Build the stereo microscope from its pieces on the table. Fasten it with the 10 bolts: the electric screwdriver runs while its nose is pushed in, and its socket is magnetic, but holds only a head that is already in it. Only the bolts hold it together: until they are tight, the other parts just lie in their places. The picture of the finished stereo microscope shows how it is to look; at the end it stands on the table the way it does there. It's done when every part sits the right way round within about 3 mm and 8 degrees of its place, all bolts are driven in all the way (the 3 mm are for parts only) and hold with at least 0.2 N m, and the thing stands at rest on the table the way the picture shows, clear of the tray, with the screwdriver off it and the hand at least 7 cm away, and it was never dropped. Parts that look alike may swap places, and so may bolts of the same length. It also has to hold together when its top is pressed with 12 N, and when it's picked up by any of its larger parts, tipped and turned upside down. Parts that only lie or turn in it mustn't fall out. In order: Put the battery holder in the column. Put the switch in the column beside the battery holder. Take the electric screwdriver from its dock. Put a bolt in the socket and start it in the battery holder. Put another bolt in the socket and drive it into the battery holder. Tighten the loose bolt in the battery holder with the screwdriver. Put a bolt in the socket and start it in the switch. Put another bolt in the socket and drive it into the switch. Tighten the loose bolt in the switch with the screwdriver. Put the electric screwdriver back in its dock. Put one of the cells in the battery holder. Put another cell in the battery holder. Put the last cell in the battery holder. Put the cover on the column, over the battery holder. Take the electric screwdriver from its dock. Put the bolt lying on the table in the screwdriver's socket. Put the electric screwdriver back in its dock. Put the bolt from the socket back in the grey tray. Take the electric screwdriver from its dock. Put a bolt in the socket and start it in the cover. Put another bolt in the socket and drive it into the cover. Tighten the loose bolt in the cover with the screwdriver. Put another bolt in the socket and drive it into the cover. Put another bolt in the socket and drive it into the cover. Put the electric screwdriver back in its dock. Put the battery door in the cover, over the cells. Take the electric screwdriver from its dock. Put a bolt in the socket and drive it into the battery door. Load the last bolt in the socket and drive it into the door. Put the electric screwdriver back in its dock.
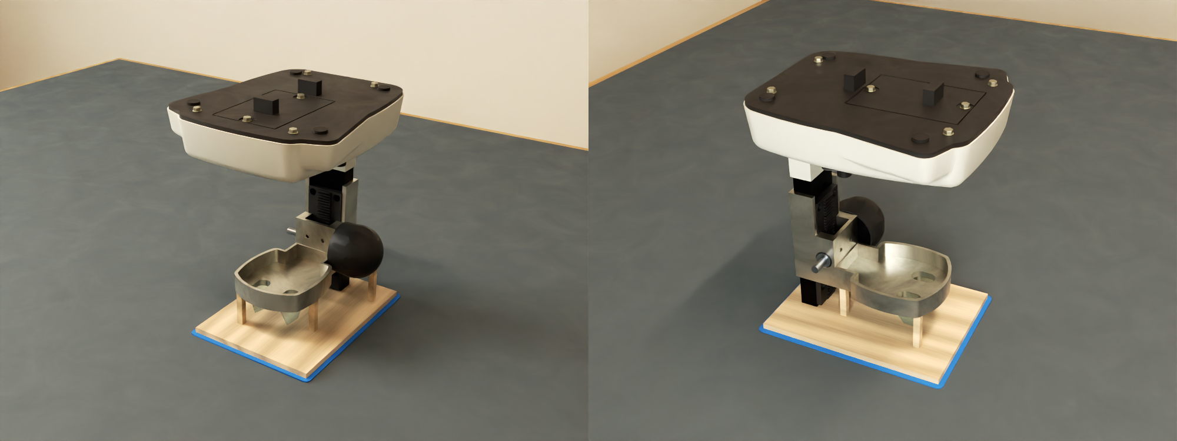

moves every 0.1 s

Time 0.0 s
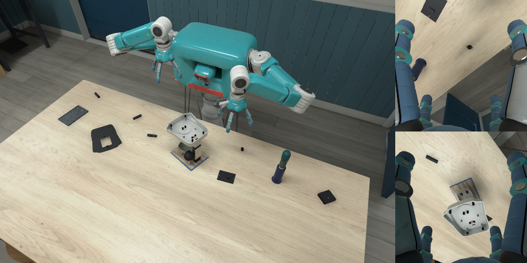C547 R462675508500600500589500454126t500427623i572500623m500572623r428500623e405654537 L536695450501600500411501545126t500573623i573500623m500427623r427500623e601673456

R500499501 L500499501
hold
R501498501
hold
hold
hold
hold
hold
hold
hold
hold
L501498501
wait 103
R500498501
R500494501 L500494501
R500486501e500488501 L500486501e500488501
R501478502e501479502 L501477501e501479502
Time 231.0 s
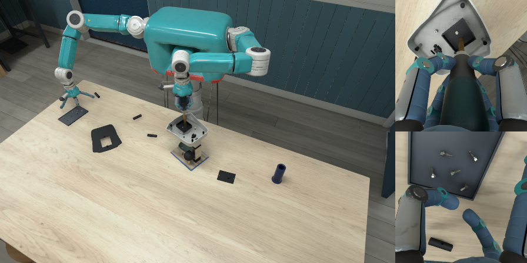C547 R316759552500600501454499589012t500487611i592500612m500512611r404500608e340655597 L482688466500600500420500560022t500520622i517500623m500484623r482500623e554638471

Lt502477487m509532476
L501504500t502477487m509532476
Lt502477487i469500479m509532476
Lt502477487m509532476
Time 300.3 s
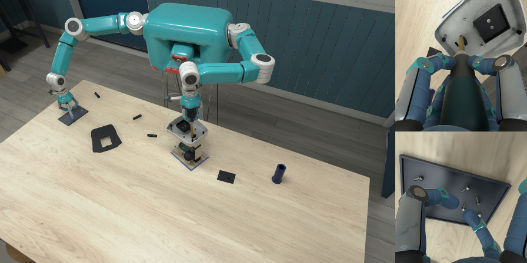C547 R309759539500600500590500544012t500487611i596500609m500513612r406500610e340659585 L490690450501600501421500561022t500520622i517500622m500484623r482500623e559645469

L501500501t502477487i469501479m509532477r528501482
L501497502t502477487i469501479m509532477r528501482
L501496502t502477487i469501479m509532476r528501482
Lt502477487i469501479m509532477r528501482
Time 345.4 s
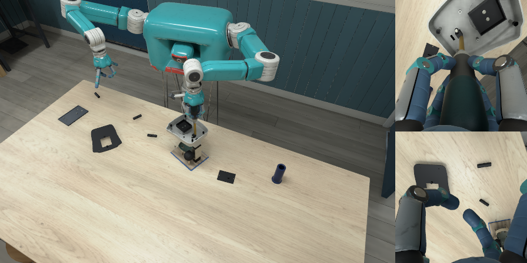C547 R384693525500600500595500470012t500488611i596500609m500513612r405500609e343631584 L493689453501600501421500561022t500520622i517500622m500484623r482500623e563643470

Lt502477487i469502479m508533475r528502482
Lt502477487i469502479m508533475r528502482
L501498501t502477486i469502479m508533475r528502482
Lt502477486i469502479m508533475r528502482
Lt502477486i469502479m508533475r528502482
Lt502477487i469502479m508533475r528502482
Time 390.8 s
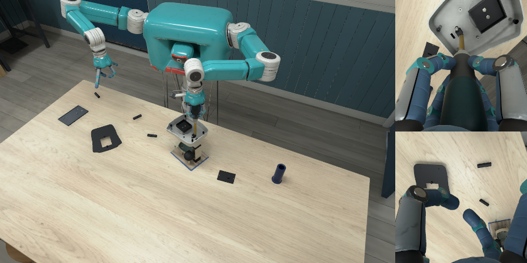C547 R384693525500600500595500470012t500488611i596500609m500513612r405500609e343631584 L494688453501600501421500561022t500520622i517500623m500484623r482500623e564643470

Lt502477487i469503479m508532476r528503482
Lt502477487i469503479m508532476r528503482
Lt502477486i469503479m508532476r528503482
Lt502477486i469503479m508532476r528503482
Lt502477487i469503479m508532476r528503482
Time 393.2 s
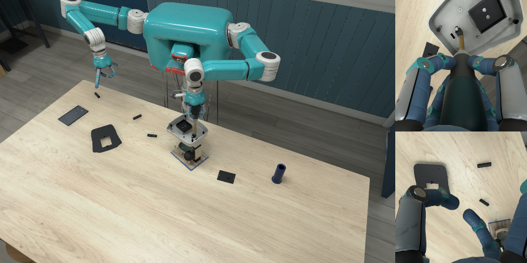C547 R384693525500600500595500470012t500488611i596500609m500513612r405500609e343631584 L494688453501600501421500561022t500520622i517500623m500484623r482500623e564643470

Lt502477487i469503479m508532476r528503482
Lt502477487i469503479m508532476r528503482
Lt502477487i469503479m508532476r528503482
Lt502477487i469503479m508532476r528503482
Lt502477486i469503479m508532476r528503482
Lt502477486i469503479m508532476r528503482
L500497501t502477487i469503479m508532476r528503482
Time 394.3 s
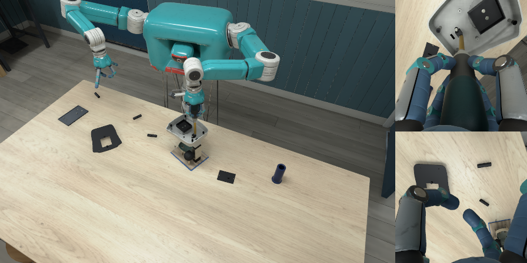C547 R384693525500600500595500470012t500488611i596500609m500513612r405500609e343631584 L494688453501600501421500561022t500520622i517500623m500484623r482500623e563643470

L501494501t502477486i469503479m508532476r528503482
L501495501t502477486i469503479m508532476r528503482
Lt502477486i469503479m508532476r528503482
Lt502477486i469503479m508532476r528503482
Lt502477486i469503479m508532476r528503482
Lt502477486i469503479m508532476r528503482
Lt502477486i469503479m508532476r528503482
Lt502477486i469503479m508532476r528503482
Lt502477486i469503479m508532476r528503482
Lt502477486i469503479m508532476r528503482
Lt502477486i469503479m508532476r528503482
Lt502477486i469503479m508532476r528503482
Lt502477486i469503479m508532476r528503482
Lt502477486i469503479m508532476r528503482
Lt502477486i469503479m508532476r528503482
Lt502477486i469503479m508532476r528503482
Lt502477486i469503479m508532476r528503482
Lt502477486i469503479m508532476r528503482
L500497500499500499500t502477486i469503479m508532476r528503482
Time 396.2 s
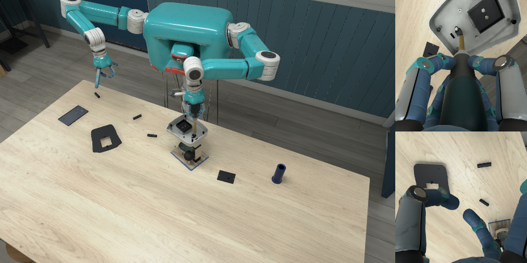C547 R384693525500600500595500470012t500488611i596500609m500513612r405500609e343631584 L494687453501600501421500561022t500520622i517500623m500484623r482500623e563643470

Lt502477486i469503479m508532476r528503482
Lt502477486i469503479m508532476r528503482
Lt502477487i469503479m508532476r528503482
Lt502477486i469503479m508532476r528503482
Lt502477486i469503479m508532476r528503482
Lt502477486i469503479m508532476r528503482
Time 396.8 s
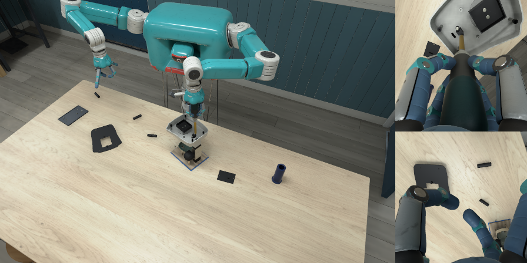C547 R384693525500600500595500470012t500488611i596500609m500513612r405500609e343631584 L494687453502600501421501561022t500520622i517500623m500484623r482500623e563642470

Lt502477486i469503479m508532476r528503482
L500498500t502477486i469503479m508532476r528503482
L500499500t502477486i469503479m508532476r528503482
L501500501t502477486i469503479m508532476r528503482
L501501502t502477487i469503479m508532476r528503482
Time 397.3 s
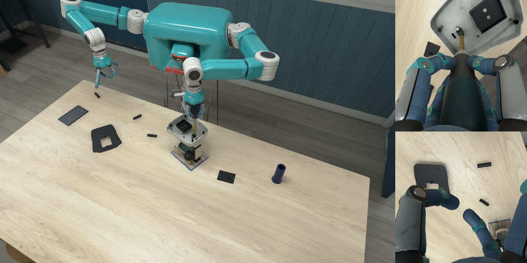C547 R384693525500600500595500470012t500488611i596500609m500513612r405500609e343631584 L494687453502600501421501561022t500520622i517500623m500484623r482500623e563643470

L500498501t502477487i469503479m508532476r528503482
Lt502477487i469503479m508532476r528503482
Lt502477487i469503479m508532476r528503482
L501498501t502477487i469503479m508532476r528503482
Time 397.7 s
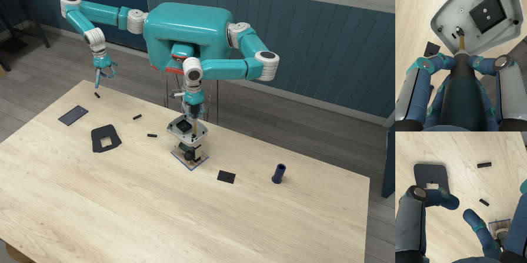C547 R384693525500600500595500470012t500488611i596500609m500513612r405500609e343631584 L494687453502600501421501561022t500520622i517500623m500484623r482500623e563643470

Lt502477487i469503479m508532476r528503482
Lt502477487i469503479m508532476r528503482
Lt502477487i469503479m508532476r528503482
Lt502477487i469503479m508532476r528503482
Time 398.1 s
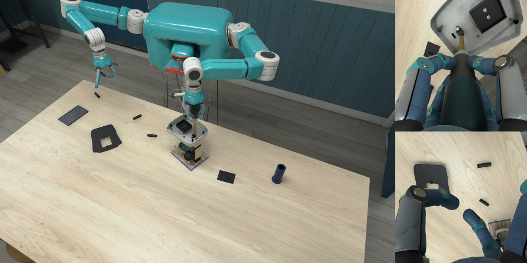C547 R384693525500600500595500470012t500488611i596500609m500513612r405500609e343631584 L494687453502600501421501561022t500520622i517500623m500484623r482500623e563643470

Lt502477487i469503479m508532476r528503482
Lt502477487i469503480m508532476r528503482
Lt502477487i469503479m508532476r528503482
Lt502477487i469503479m508532476r528503482
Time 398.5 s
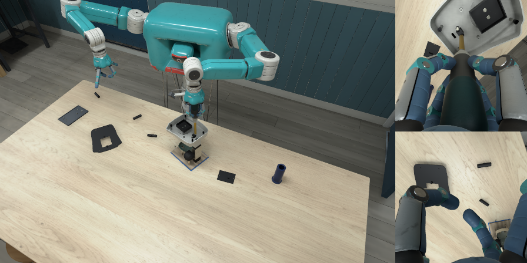C547 R384693525500600500595500470012t500488611i596500609m500513612r405500609e343631584 L494687453502600501421501561022t500520622i517500623m500484623r482500623e563643470

Lt502477487i469503479m508532476r528503482
Lt502477487i469503479m508532476r528503482
L500497502t502477487i469503479m508532476r528503482
L500496502t502477487i469503479m508532476r528503482
L499496502t502477486i469503479m508532476r528503482
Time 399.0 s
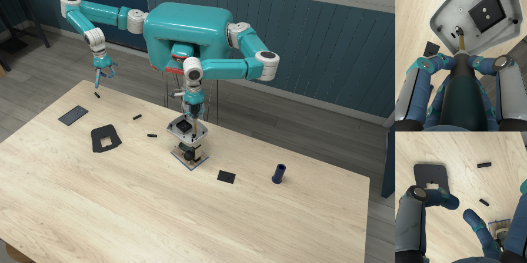C547 R384693525500600500595500470012t500488611i596500609m500513612r405500609e343631584 L494687453502600501421501561022t500520622i517500623m500484623r482500623e563643470

L498496503t502476486i469503479m508532476r528503482
Lt502476486i469503479m508532476r528503482
Lt502477486i469503479m508532476r528503482
Lt502477487i469503479m508532476r528503482
Lt502477486i469503479m508532476r528503482
Lt502477486i469503479m508532476r528503482
Lt502477486i469503479m508532476r528503482
L500498501t502477486i469503479m508532476r528503482
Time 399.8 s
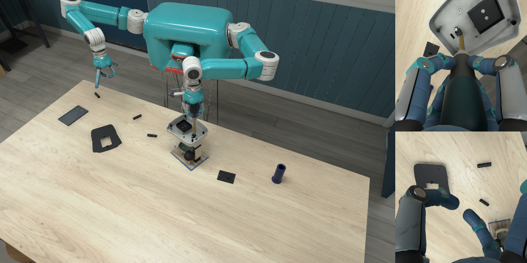C547 R384693525500600500595500470012t500488611i596500609m500513612r405500609e343631584 L493687453502600501421501561022t500520622i517500623m500484623r482500623e562643470

L500499501t502477486i469503479m508532476r528503482
L500499501t502477486i469503479m508532476r528503482
L500499501t502477486i469503479m508532476r528503482
L500500501t502477487i469503479m508532476r528503482
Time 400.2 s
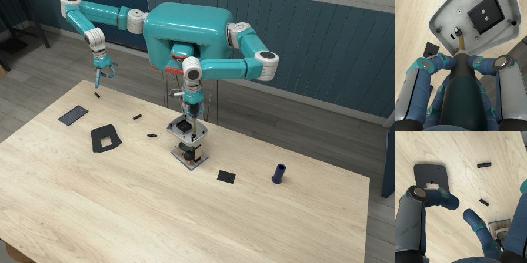C547 R384693525500600500595500470012t500488611i596500609m500513612r405500609e343631584 L493687453502600501421501561022t500520622i517500623m500484623r482500623e562643470

L500498501t502477487i469503479m508532476r528503482
Lt502477487i469503479m508532476r528503482
Lt502477486i469503479m508532476r528503482
Lt502477487i469503479m508532476r528503482
Lt502477487i469503479m508532476r528503482
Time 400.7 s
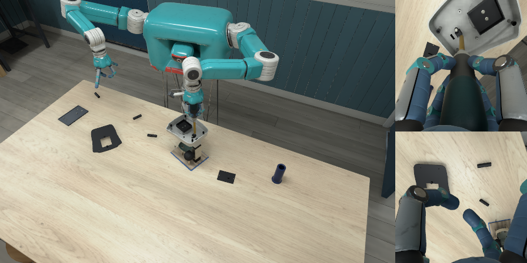C547 R384693525500600500595500470012t500488611i596500609m500513612r405500609e343631584 L493687453502600501421501561022t500520622i517500623m500484623r482500623e562643470

Lt502477487i469503479m508532476r528503482
Lt502477487i469503479m508532476r528503482
Lt502477486i469503479m508532476r528503482
Lt502477487i469503479m508532476r528503482
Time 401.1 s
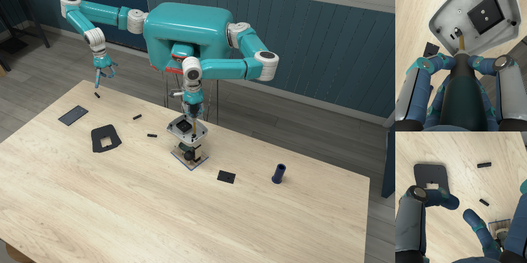C547 R384693525500600500595500470012t500488611i596500609m500513612r405500609e343631584 L493687453502600501421501561022t500520622i517500623m500484623r482500623e562643470

Lt502477486i469503479m508532476r528503482
Lt502477487i469503479m508532476r528503482
Lt502477487i469503479m508532476r528503482
Lt502477487i469503479m508532476r528503482
Lt502477487i469503479m508532476r528503482
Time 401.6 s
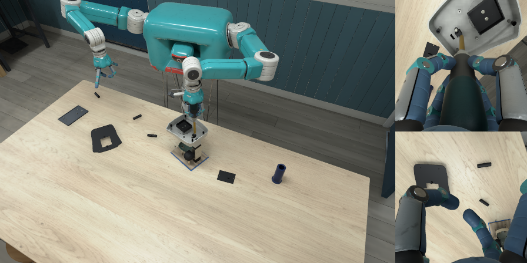C547 R384693525500600500595500470012t500488611i596500609m500513612r405500609e343631584 L493687453502600501421501561022t500520622i517500623m500484623r482500623e562643470

Lt502477487i469503479m508532476r528503482
Lt502477487i469503479m508532476r528503482
Lt502477486i469503479m508532476r528503482
Lt502477486i469503479m508532476r528503482
Lt502477487i469503479m508532476r528503482
Lt502477486i469503479m508532476r528503482
Lt502477487i469503479m508532476r528503482
Lt502477486i469503479m508532476r528503482
Lt502477487i469503479m508532476r528503482
Lt502477487i469503479m508532476r528503482
Lt502477487i469503479m508532476r528503482
Lt502477487i469503479m508532476r528503482
Lt502477486i469503479m508532476r528503482
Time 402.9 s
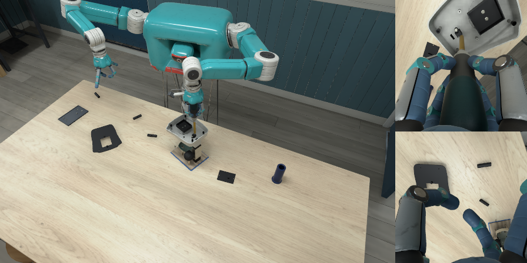C547 R384693525500600500595500470012t500488611i596500609m500513612r405500609e343631584 L493687453502600501421501561022t500520622i517500623m500484623r482500623e562643470

Lt502477486i469503479m508532476r528503482
Lt502477487i469503479m508532476r528503482
Lt502477487i469503479m508532476r528503482
Lt502477487i469503479m508532476r528503482
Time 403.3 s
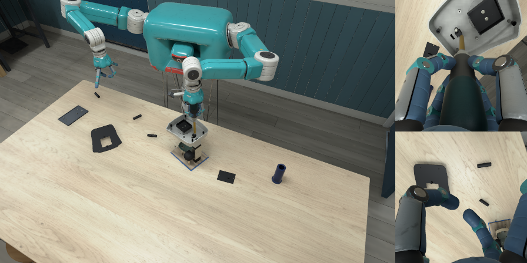C547 R384693525500600500595500470012t500488611i596500609m500513612r405500609e343631584 L493687453502600501421501561022t500520622i517500623m500484623r482500623e562643470

Lt502477487i469503479m508532476r528503482
Lt502477487i469503479m508532476r528503482
Lt502477486i469503479m508532476r528503482
Lt502477486i469503479m508532476r528503482
L501497501t502477487i469503479m508532476r528503482
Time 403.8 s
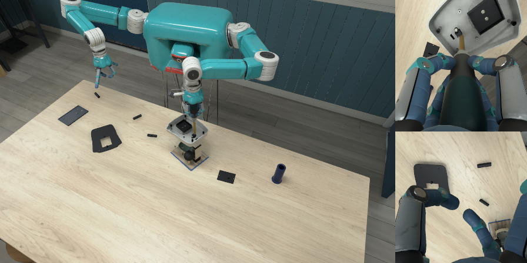C547 R384693525500600500595500470012t500488611i596500609m500513612r405500609e343631584 L493687453502600501421501561022t500520622i517500623m500484623r482500623e562643470

L501496501t502477487i469503479m508532476r528503482
L501495500t502477486i469503479m508532476r528503482
L501495500t502477486i469503479m508532476r528503482
L501495500t502477486i469503479m508532476r528503482
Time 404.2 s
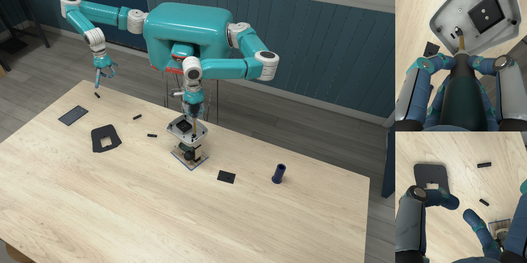C547 R384693525500600500595500470012t500488611i596500609m500513612r405500609e343631584 L493687453502600501421501561022t500520622i517500623m500484623r482500623e562643470

L501496500t502477486i469503479m508532476r528503482
Lt502477486i469503479m508532476r528503482
Lt502477486i469503479m508532476r528503482
Lt502477486i469503479m508532476r528503482
Lt502477486i469503479m508532476r528503482
Lt502477486i469503479m508532476r528503482
L501498502t502477486i469503479m508532476r528503482
L501500502t502477486i469503479m508532476r528503482
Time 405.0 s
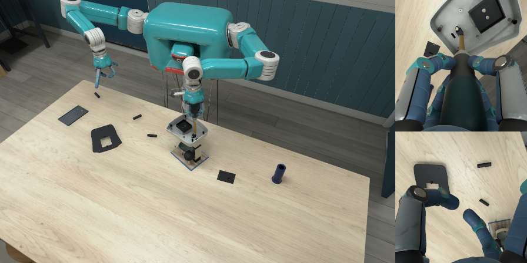C547 R384693525500600500595500470012t500488611i596500609m500513612r405500609e343631584 L494686453502600501421501561022t500520622i517500623m500484623r482500623e563642470

L500500501t502477486i469503479m508532476r528503482
L500500501t502477486i469503479m508532476r528503482
L500500501t502477486i469503479m508532476r528503482
L501501501t502477486i469503479m508532476r528503482
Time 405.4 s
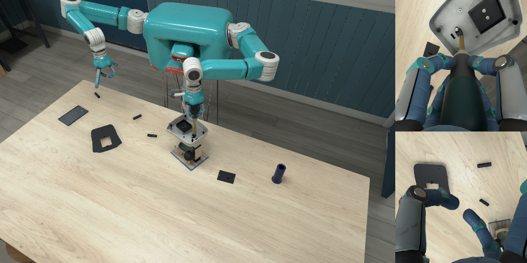C547 R384693525500600500595500470012t500488611i596500609m500513612r405500609e343631584 L494688453502600501421501561022t500520622i517500623m500484623r482500623e563643470

L501501501t502477486i469503479m508532476r528503482
L500500501t502477486i469503479m508532476r528503482
L500500501t502477487i469503479m508532476r528503482
L500498501t502477487i469503479m508532476r528503482
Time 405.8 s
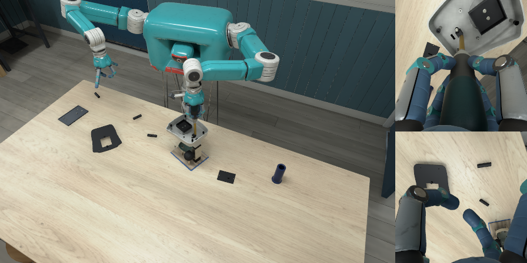C547 R384693526500600500595500470012t500488611i596500609m500513612r405500609e343631584 L494689453502600500421501561022t500520622i517500623m500484623r482500623e563644470

Lt502477487i469503479m508532476r528503482
Lt502477487i469503479m508532476r528503482
Lt502477487i469503479m508532476r528503482
Lt502477487i469503479m508532476r528503482
Lt502477487i469503479m508532476r528503482
Lt502477487i469503479m508532476r528503482
Lt502477487i469503479m508532476r528503482
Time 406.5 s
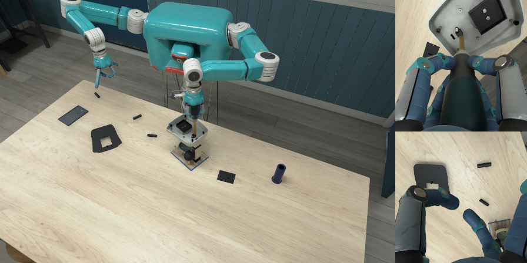C547 R384693525500600500595500470012t500488611i596500609m500513612r405500609e343631584 L494689453502600501421501561022t500520622i517500623m500484623r482500623e563644470

Lt502477487i469503479m508532476r528503482
Lt502477487i469503479m508532476r528503482
Lt502477487i469503479m508532476r528503482
Lt502477487i469503479m508532476r528503482
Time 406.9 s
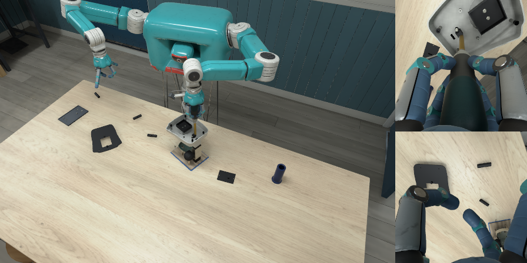C547 R384693525500600500595500470012t500488611i596500609m500513612r405500609e343631584 L494689453502600501421501561022t500520622i517500623m500484623r482500623e563644470

Lt502477487i469503479m508532476r528503482
Lt502477487i469503479m508532476r528503482
Lt502477487i469503479m508532476r528503482
Lt502477487i469503479m508532476r528503482
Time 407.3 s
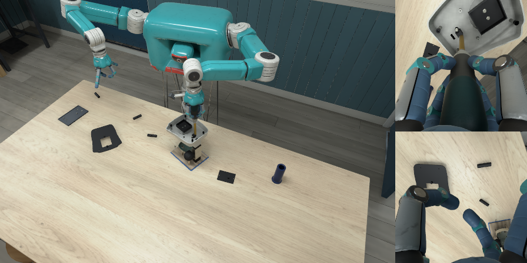C547 R384693525500600500595500470012t500488611i596500609m500513612r405500609e343631584 L494689453502600501421501561022t500520622i517500623m500484623r482500623e563644470

Lt502477487i469503479m508532476r528503482
Lt502477487i469503479m508532476r528503482
Lt502477487i469503479m508532476r528503482
Lt502477487i469503479m508532476r528503482
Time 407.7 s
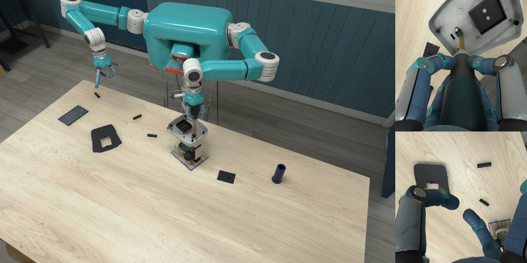C547 R384693525500600500595500470012t500488611i596500609m500513612r405500609e343631584 L494689453502600501421501561022t500520622i517500623m500484623r482500623e563644470

Lt502477487i469503479m508532476r528503482
Lt502477487i469503479m508532476r528503482
Lt502477487i469503479m508532476r528503482
Lt502477487i469503479m508532476r528503482
Lt502477487i469503479m508532476r528503482
Lt502477487i469503479m508532476r528503482
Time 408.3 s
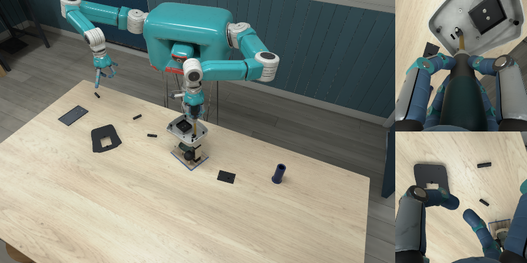C547 R384693525500600500595500470012t500488611i596500609m500513612r405500609e343631584 L494689453502600501421501561022t500520622i517500623m500484623r482500623e563644470

Lt502477487i469503479m508532476r528503482
Lt502477487i469503479m508532476r528503482
Lt502477487i469503479m508532476r528503482
Lt502477487i469503479m508532476r528503482
Lt502477487i469503479m508532476r528503482
Lt502477487i469503479m508532476r528503482
Lt502477487i469503479m508532476r528503482
Lt502477487i469503479m508532476r528503482
Lt502477487i469503479m508532476r528503482
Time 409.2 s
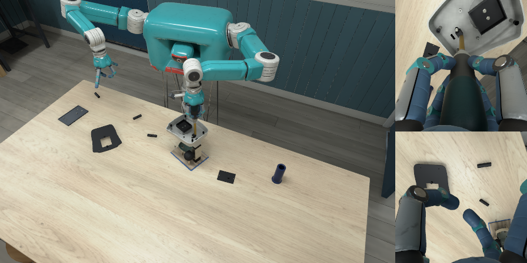C547 R384693525500600500595500470012t500488611i596500609m500513612r405500609e343631584 L494689453502600501421501561022t500520622i517500623m500484623r482500623e563644470

Lt502477487i469503479m508532476r528503482
Lt502477487i469503479m508532476r528503482
Lt502477487i469503479m508532476r528503482
L501500501t502477487i469503479m508532476r528503482
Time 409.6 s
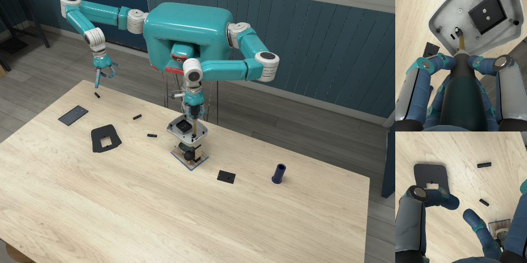C547 R384693525500600500595500470012t500488611i596500609m500513612r405500609e343631584 L494689453502600501421501561022t500520622i517500623m500484623r482500623e563644470

L501502501t502477487i469503479m508532476r528503482
L500503501t502477487i469503479m508532476r528503482
L500503500t502477487i469503480m508532476r528503482
Lt502477487i469503480m508532476r528503482
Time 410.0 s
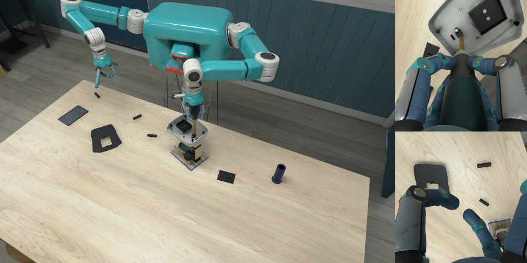C547 R384693526500600500595500470012t500488611i596500609m500513612r405500609e343631584 L493689453502600500421501561022t500520622i517500623m500484623r482500623e563644470

L501503501t502477487i469503479m508532476r528503482
L501504501t502477487i469503479m508532476r528503482
Lt502477486i469503479m508532476r528503482
Lt502477487i470503480m508532476r528503482
